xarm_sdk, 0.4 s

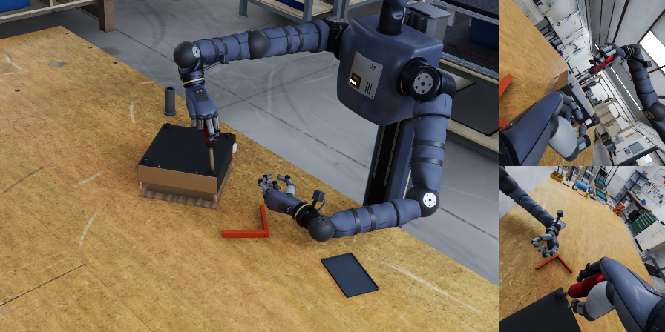R 670 -24 253, -12 -5 -99, 18 98 -7, 32, tips 14 22 124, 23 70 126, 6 70 126, -10 43 56, -22 42 51. L 518 95 132, -45 -88 17, -89 46 0, 3, tips 18 -34 106, 18 -60 108, 6 -43 74, -10 -40 66, -21 -39 60. Base. Camera 1475 1273 1152, -49 -67 -55, -83 56 6
right.set_servo_cartesian([669.9, -23.9, 253.1, -176.1, -6.2, 169.4])
right.set_gripper_position(284)
right.move_thumb(14.4, 22.5, 124.0)
right.move_index(23.1, 69.6, 125.7)
right.move_middle(6.0, 69.6, 125.6)
right.move_ring(-9.9, 42.5, 56.3)
right.move_little(-21.7, 41.7, 51.1)
left.set_servo_cartesian([517.8, 95.4, 132.1, 0.3, -80.3, 62.6])
left.set_gripper_position(25)
left.move_thumb(17.6, -33.9, 106.3)
left.move_index(18.4, -60.2, 108.2)
left.move_middle(6.5, -43.2, 74.3)
left.move_ring(-10.4, -40.4, 65.5)
left.move_little(-21.4, -39.0, 59.6)
base.move(0.0, 0.0, 0.0)

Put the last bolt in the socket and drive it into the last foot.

right.set_servo_cartesian([670.0, -23.8, 251.9, -176.0, -6.2, 169.4])
right.set_gripper_position(507)
right.move_thumb(15.1, 9.8, 124.2)
right.move_index(23.4, 80.2, 125.5)
right.move_middle(6.0, 80.5, 125.4)
right.move_ring(-9.9, 41.1, 63.3)
right.move_little(-21.6, 39.8, 55.2)
left.set_servo_cartesian([518.0, 95.5, 132.1, 0.4, -80.3, 62.5])
left.move_index(18.0, -60.1, 108.2)
left.move_middle(6.4, -43.4, 73.7)
left.move_little(-21.0, -39.0, 58.8)
base.move(0.1, 0.0, 0.0)
